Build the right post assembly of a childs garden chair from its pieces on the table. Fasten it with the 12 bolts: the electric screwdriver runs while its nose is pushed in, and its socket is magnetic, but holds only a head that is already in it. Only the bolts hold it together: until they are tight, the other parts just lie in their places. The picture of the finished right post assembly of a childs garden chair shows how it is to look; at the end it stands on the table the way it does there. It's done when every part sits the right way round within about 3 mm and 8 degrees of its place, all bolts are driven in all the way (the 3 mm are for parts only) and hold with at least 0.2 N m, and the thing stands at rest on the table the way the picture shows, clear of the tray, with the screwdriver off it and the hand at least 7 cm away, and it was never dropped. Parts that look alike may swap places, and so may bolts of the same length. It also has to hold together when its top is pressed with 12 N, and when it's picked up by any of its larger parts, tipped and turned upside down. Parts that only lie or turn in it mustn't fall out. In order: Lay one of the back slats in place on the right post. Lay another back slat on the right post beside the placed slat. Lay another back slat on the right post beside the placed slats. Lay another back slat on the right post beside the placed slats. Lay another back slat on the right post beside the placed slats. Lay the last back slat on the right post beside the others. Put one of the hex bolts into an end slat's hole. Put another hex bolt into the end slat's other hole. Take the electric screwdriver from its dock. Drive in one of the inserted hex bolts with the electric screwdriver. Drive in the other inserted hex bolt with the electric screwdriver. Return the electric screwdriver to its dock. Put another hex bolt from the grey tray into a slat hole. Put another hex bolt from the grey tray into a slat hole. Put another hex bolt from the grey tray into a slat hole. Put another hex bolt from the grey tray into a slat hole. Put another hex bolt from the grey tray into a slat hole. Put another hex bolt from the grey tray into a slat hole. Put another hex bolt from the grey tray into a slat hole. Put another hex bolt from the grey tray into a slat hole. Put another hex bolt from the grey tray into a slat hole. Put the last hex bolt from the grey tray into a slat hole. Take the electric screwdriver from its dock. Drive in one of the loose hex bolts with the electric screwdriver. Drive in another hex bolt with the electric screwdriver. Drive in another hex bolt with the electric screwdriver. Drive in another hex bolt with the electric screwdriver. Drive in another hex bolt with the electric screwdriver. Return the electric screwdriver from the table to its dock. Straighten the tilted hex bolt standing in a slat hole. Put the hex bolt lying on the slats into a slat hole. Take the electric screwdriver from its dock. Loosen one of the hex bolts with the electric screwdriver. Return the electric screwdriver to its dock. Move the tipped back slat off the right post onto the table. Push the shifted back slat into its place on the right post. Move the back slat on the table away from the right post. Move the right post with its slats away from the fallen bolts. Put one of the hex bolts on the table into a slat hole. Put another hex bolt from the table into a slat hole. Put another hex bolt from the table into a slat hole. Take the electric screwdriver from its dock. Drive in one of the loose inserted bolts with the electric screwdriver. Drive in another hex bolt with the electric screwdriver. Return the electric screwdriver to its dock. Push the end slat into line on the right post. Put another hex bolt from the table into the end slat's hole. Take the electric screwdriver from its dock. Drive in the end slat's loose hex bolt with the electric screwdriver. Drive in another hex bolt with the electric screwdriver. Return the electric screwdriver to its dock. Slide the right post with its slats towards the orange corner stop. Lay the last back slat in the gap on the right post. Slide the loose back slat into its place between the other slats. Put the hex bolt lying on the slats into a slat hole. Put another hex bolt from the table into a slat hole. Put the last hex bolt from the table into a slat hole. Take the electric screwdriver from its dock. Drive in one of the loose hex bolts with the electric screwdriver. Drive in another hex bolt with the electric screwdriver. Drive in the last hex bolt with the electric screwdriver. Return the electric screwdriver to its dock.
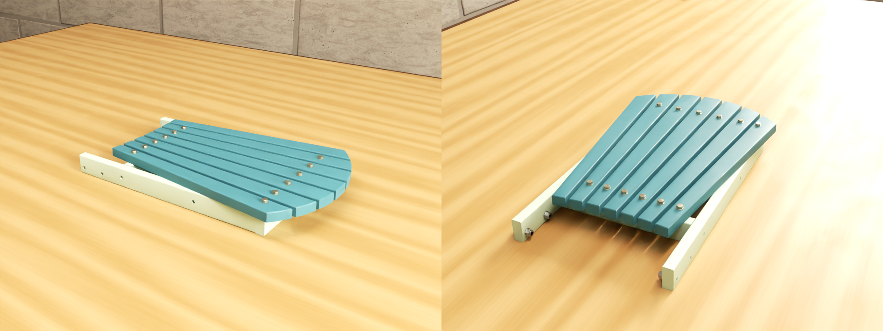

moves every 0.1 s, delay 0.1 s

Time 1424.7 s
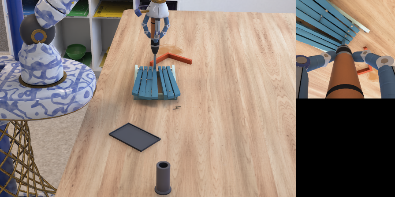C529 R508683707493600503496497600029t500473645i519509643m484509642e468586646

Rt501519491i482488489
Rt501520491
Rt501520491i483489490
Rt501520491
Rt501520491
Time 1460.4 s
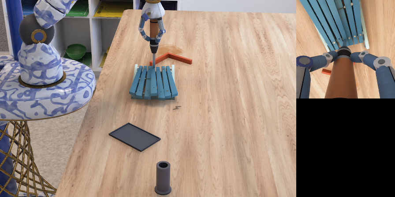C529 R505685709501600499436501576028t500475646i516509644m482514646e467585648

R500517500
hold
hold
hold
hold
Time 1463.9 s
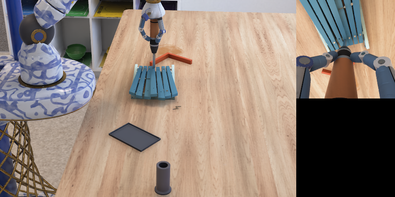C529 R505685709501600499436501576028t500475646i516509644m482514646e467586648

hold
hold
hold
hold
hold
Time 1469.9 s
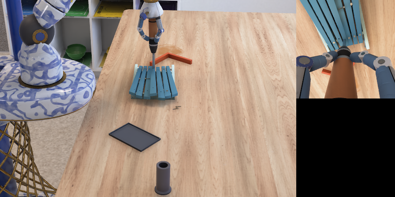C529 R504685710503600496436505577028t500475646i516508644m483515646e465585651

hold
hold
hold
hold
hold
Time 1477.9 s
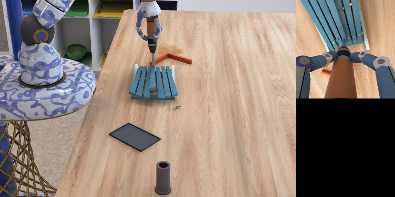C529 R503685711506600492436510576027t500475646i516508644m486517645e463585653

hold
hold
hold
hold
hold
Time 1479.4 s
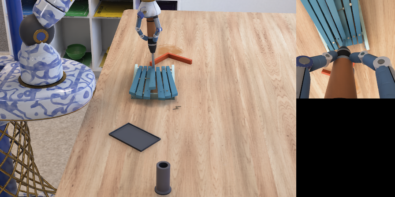C529 R503685711506600492436510576027t500475646i516508644m487517645e463585653

hold
hold
hold
hold
hold
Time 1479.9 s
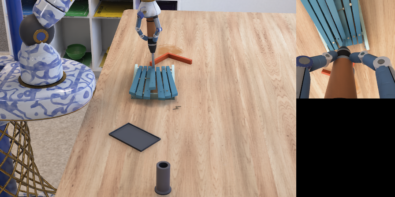C529 R503685711506600492436510576027t500475646i516508644m487517645e463585654

hold
hold
hold
hold
hold
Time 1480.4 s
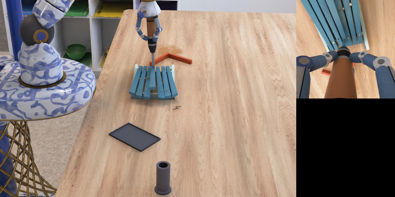C529 R503685711506600492436510576027t500475646i516508644m487517645e463585653

hold
hold
hold
hold
hold
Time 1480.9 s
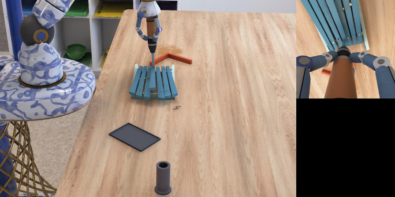C529 R503685711506600492436510576027t500475646i516508644m488517645e463585654

hold
hold
hold
hold
hold
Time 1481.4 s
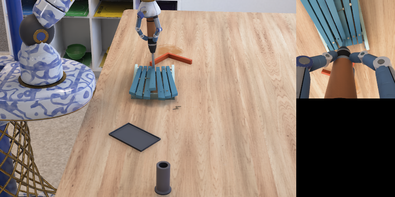C529 R503685711506600492436510576027t500474646i516508644m488517645e463585654

hold
hold
hold
hold
hold
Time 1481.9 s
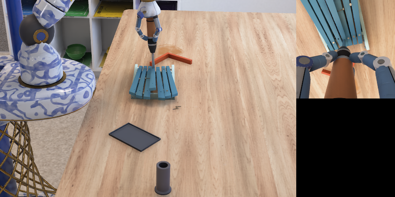C529 R503685711506600492436510576027t500475646i515508644m488518645e463585653

hold
hold
hold
hold
hold
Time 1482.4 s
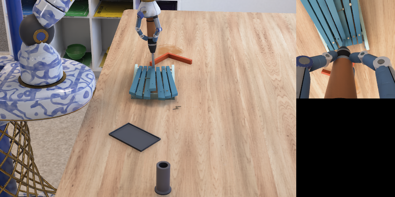C529 R503685711506600492436510576027t500474646i515508644m488518645e463585654

hold
hold
hold
hold
hold
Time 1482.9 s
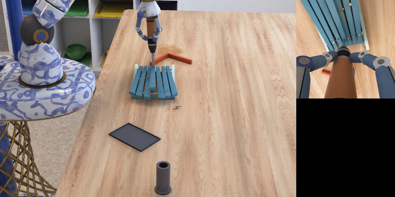C529 R503685711506600492436510576027t500474646i515508644m488518645e463585654

hold
hold
hold
hold
hold
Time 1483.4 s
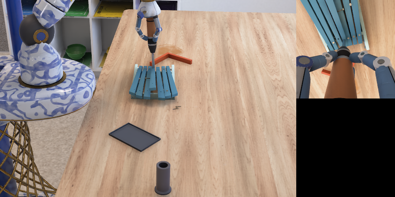C529 R503685711506600492436510576027t500474646i515508644m488518645e463585654

hold
hold
hold
hold
hold
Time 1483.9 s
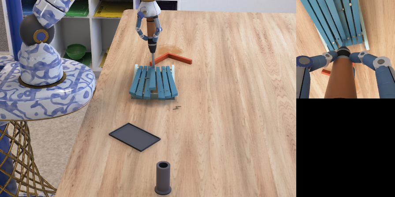C529 R503685711506600492436510576027t500474646i515508644m488518645e463585654

hold
hold
hold
hold
hold
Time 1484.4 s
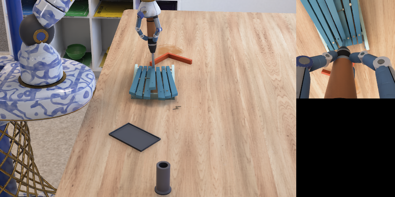C529 R502685711506600492436510576027t500474646i515507644m488518644e463585654

hold
hold
hold
hold
hold
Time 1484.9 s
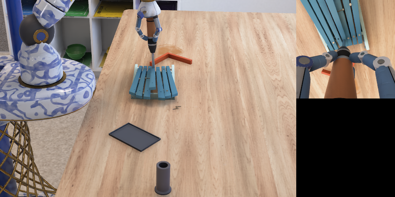C529 R503685711506600492436510576027t500474646i515508644m488518644e463585653

hold
hold
hold
hold
hold
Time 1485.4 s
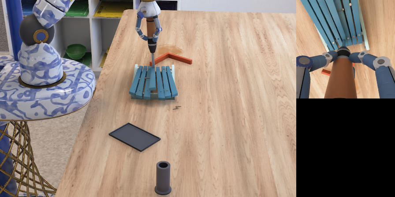C529 R502685711506600492436510576027t500474646i515507644m489518644e463585654

hold
hold
hold
hold
hold
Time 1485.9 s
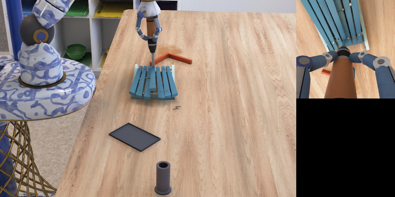C529 R502685711506600492436510576026t500474646i515508644m489518644e463585654

hold
hold
hold
hold
hold
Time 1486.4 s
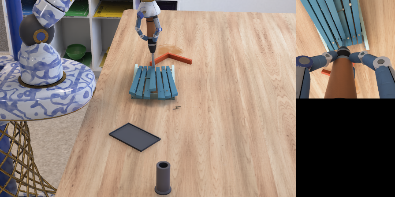C529 R502685711507599492436510576026t500474646i515508644m489518644e463585654

hold
hold
hold
hold
hold
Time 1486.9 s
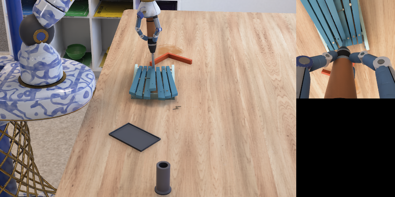C529 R502685711506600492436510576026t500474646i515508644m489518644e463585654

hold
hold
hold
Rt500522490i481490488m518481486
Rt500509497i492496496m508491496
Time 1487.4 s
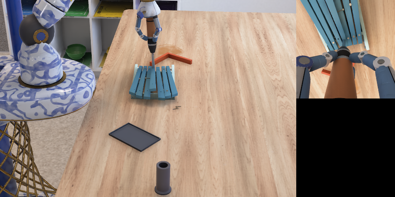C529 R502685711507599492436510576026t500474646i515508644m489518644e463585654

Rt500499500i500500501m499500500
Rt500499500i501500500m499500500
Rt500499500i501501500m498500500
Rt500499500i501501500m498500500
R502517497t500496500i504503500m495501500
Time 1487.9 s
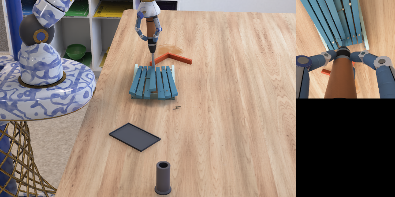C529 R502685711507600493436510576031t500472647i517508644m488519645e463585654

Rt500489499i513509501m484502501
Rt500489500i514510502m483501502
Rt500495500
Rm493499501
hold
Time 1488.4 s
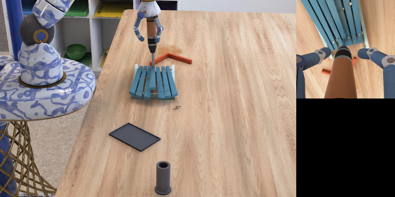C529 R503685711506600493436510576057t500461647i531518646m471520646e463585653

Rm498499500
hold
hold
hold
hold
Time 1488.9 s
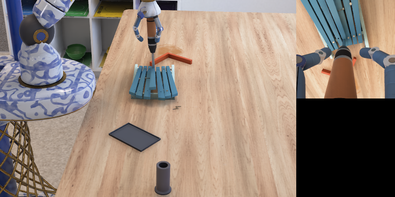C529 R503685711506600493436509576059t500462647i532519646m468519647e463585653

R502517498
R504517499
R505517499
R505517499
R504517499
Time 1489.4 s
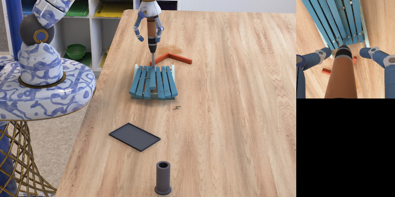C529 R503685712507600493436510576059t500462647i532519646m468519647e463585654

Rt500502500i499499500m501499500
R502517498t500507500i494496500m506496500
Rt500512500i490494500m510494500
Rt500512500i490494500m510494500
Rt500511500i490494500m510494500
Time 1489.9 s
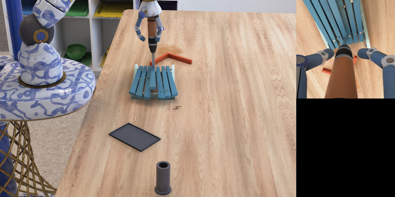C529 R504685712507600493436510576047t500469647i528516647m472516647e464586654

Rt500504498i495497498m506497498
Rt500511494i488493493m513493493
Rt500519490i480489487m521488486
Rt500522489i478487485m523486484
Ri478487486
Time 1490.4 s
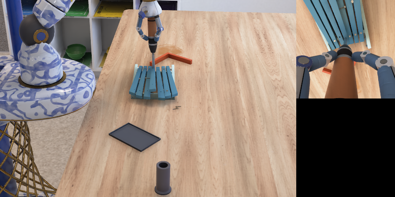C529 R504685712507599493436510576029t500474646i518510644m482511645e464586654

hold
hold
hold
hold
hold
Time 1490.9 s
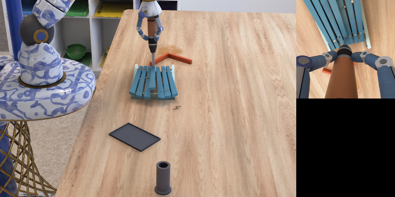C529 R504685712507599492436511576029t500474646i518510644m482511645e463586654

hold
hold
hold
hold
hold
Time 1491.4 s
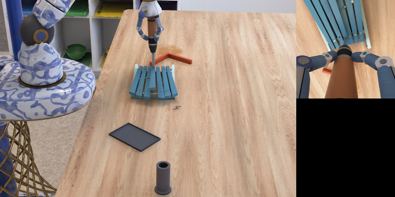C529 R504685712507599492436510576029t500475646i518510644m482511645e464586654

hold
hold
hold
hold
hold
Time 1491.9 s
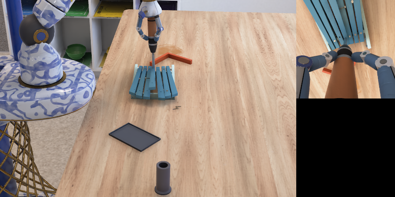C529 R504685712507599492436510576029t500475646i518510644m482511645e464586654

hold
hold
hold
Rm522486486
hold
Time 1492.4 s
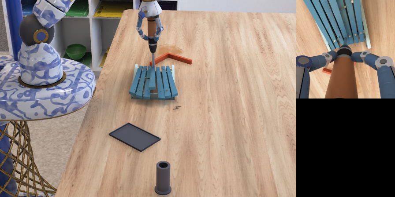C529 R504685712507599492436511576029t500475646i518510644m482512645e464586654

hold
hold
hold
hold
hold
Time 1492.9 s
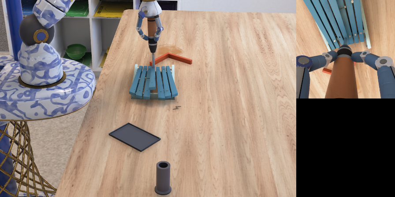C529 R504685712507599492436511576029t500475646i518510644m482512645e464586654

hold
hold
hold
hold
hold
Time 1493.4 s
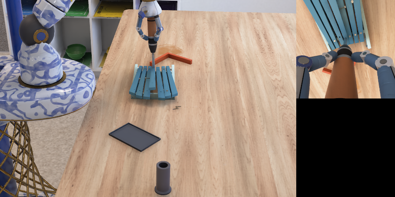C529 R504685712508599492436511576029t500475646i518510644m482512645e463586654

hold
hold
hold
hold
hold
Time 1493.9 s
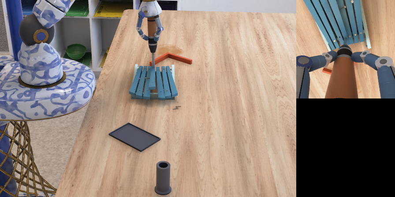C529 R504685712507599492436511576029t500475646i518510644m482512645e464586654

hold
hold
hold
hold
hold
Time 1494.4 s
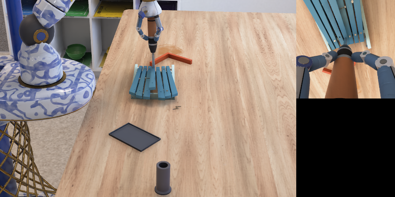C529 R504685712507599492436511576029t500475646i518510644m482512645e463586654

hold
hold
hold
hold
hold
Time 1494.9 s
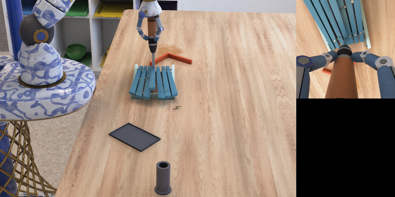C529 R504685712507599492436511576029t500475646i518510644m482512645e464586654

hold
hold
hold
hold
hold
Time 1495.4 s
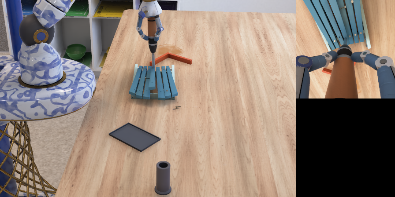C529 R504685712507599492436511576029t500475646i518510644m482512645e464586654

hold
R502515498
R502514498
R501513498
R501511498
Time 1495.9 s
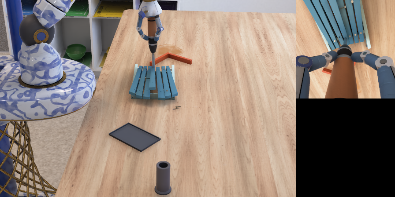C529 R504685712507599492436511576029t500475646i518510644m482512645e464586654

R502510498
R501508498
R501507499
R501505499
R501504499
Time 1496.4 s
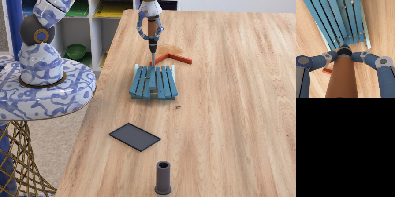C529 R504685712507599492436510576029t500475646i518510644m482512645e463586654

hold
R500502499
hold
R500502499
R501502499
